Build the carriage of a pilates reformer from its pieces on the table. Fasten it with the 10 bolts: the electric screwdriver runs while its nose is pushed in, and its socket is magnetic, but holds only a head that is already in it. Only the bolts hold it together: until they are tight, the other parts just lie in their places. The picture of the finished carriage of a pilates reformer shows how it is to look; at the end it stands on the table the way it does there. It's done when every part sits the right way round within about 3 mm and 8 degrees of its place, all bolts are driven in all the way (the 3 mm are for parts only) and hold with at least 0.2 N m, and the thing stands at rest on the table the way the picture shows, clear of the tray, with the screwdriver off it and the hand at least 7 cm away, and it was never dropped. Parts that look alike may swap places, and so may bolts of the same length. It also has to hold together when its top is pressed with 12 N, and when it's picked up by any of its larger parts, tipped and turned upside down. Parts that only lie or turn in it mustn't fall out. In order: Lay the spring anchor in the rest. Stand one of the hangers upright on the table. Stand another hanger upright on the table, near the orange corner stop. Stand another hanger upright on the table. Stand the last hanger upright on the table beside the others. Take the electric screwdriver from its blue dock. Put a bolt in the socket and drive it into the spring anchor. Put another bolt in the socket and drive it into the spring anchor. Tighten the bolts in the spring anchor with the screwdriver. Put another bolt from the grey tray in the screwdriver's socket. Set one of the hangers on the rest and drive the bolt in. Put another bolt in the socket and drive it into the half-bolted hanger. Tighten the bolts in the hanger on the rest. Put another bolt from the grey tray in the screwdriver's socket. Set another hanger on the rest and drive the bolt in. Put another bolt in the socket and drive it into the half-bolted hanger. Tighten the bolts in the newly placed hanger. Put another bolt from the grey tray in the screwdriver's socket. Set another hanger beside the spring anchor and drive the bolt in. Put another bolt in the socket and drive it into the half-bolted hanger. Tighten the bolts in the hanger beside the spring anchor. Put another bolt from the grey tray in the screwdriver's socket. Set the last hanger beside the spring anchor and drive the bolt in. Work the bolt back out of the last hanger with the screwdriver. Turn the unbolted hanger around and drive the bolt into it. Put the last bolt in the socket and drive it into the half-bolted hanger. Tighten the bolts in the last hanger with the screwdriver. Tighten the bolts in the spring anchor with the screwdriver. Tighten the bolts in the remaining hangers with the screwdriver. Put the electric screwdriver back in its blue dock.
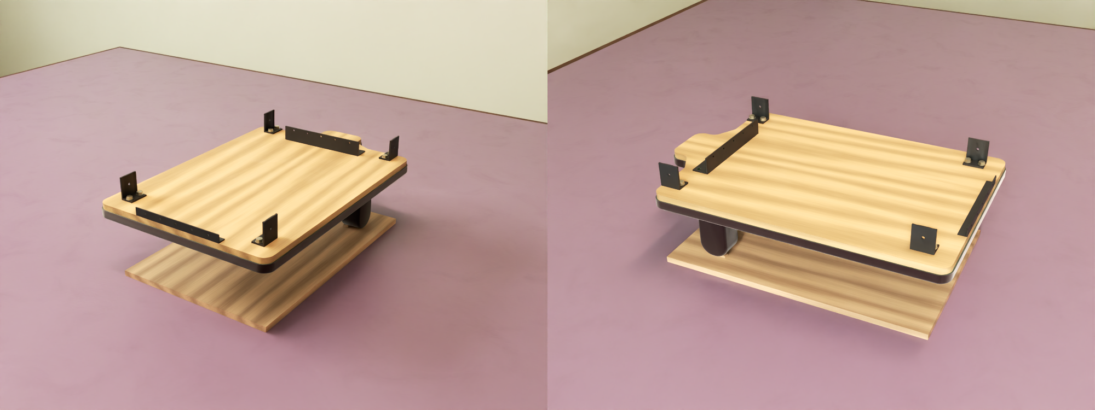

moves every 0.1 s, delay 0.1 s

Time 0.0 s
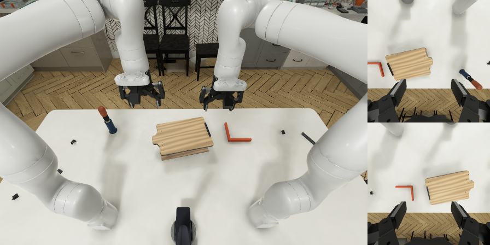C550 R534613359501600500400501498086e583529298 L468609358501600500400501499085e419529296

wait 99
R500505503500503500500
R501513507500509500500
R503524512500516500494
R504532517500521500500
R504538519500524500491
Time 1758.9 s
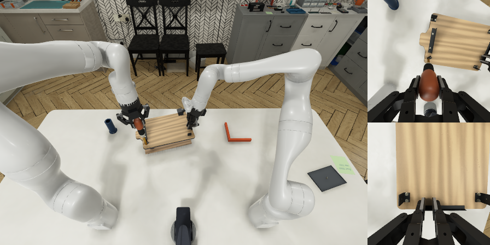C550 R509679392476597493473500596014e601579375 L451643364504600501590496543034e422529298

hold
hold
hold
hold
hold
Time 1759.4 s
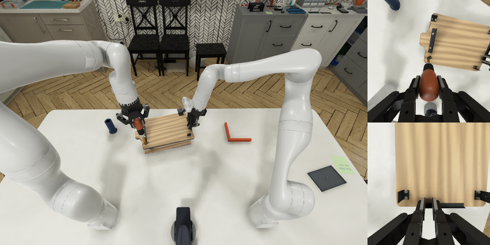C550 R510680392476597493473500596014e601579375 L451643364503600501590497543034e422529298

hold
hold
hold
hold
hold
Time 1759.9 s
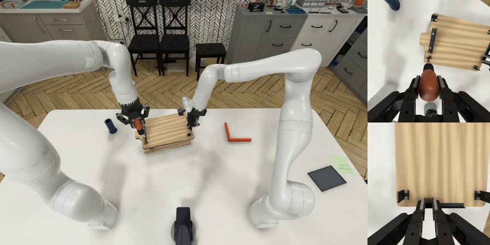C550 R510679392476597493473500596014e601579375 L451642364503600501590497543034e422529298

hold
hold
hold
hold
hold
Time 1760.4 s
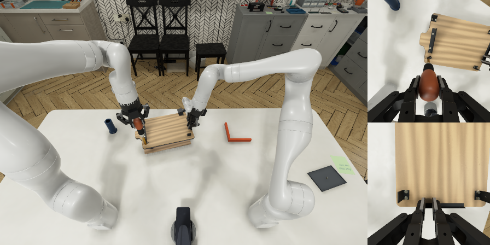C550 R510679392476597493473500596014e601579375 L451642364503600501590497543034e422529298

hold
hold
hold
hold
hold
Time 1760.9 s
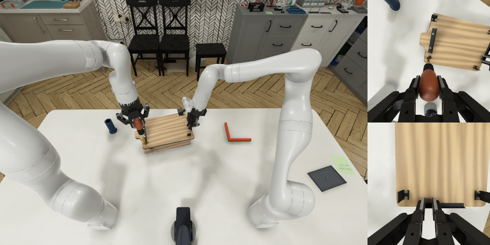C550 R510679392476597493473500596014e601579375 L451642364503600501590497543034e422529298

hold
hold
hold
hold
hold
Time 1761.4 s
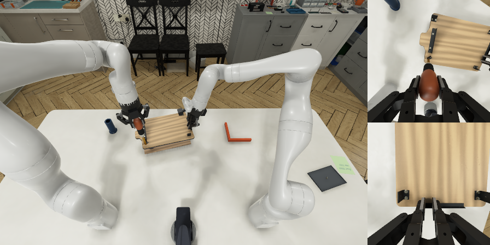C550 R510680392476597493473500596014e601579375 L451642364503600501590497543034e422529298

hold
hold
hold
hold
hold
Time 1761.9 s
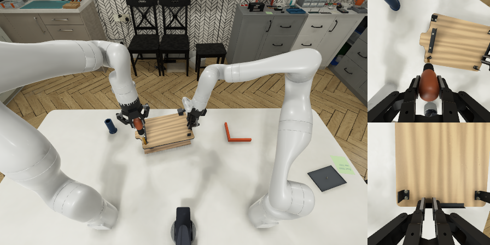C550 R510680392476597493473500596014e601579375 L451642364503600501590497543034e422529298

hold
hold
hold
hold
hold
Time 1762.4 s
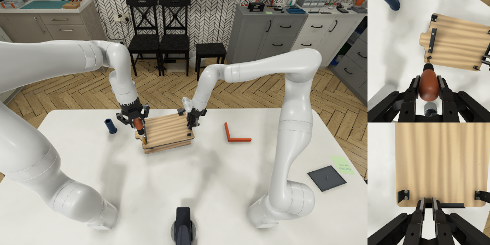C550 R510679392476597493473500596014e601579375 L451642364503600501590497543034e422529298

hold
hold
hold
hold
hold
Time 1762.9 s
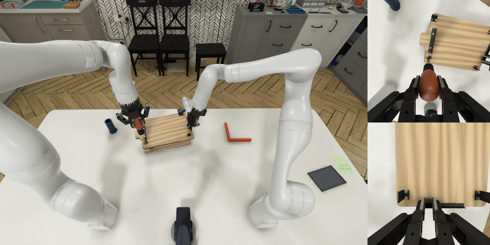C550 R510680392476597493473500596014e601579375 L451642364503600501590497543034e422529298

hold
hold
L500496500
L499496500503500497500
L499496500503499496500
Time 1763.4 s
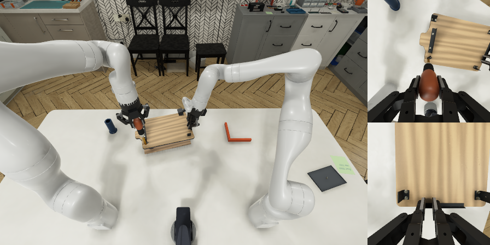C550 R510680392476597493473500596014e601579375 L451642364503600501590497543034e422529298

L498496500503499496500
L499495500504500496500
R501502500 L499495499504500496500
L499495499504500495500
hold
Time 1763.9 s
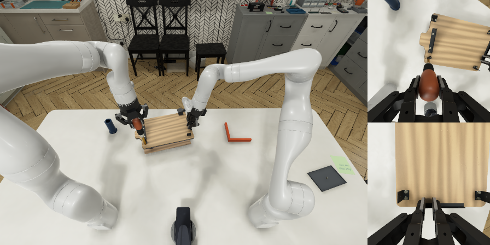C550 R510679392476597493473500596014e601579375 L450642364504600501590496543034e421529297

L498495501
L498494501
L498494500504499495500
hold
hold
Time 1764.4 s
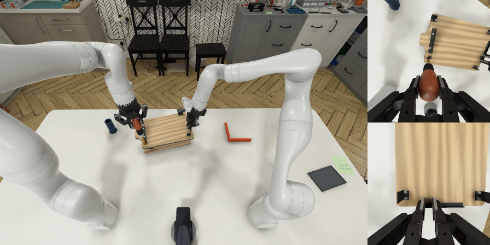C550 R509679392476597493473500596014e601579375 L450642364505600502590495543034e421529296

hold
hold
hold
hold
hold
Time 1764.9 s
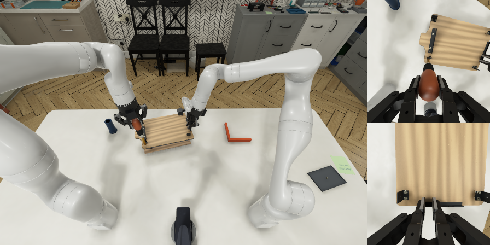C550 R509679392476597493473500596014e601579375 L449642364505600502590494543034e421529295

hold
hold
hold
hold
hold
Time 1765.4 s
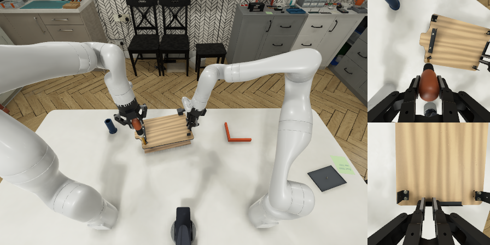C550 R509679392476597493473500596014e601579375 L449642364505600502590494543034e421529295

hold
hold
hold
hold
hold
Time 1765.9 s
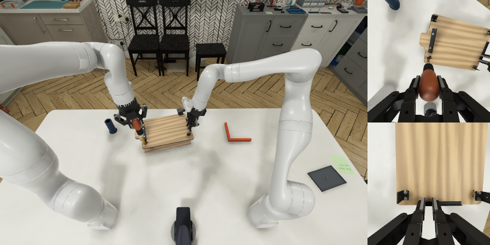C550 R509679392476597493473500596014e601579375 L449642364505600502590494543034e421529295

hold
hold
hold
hold
hold
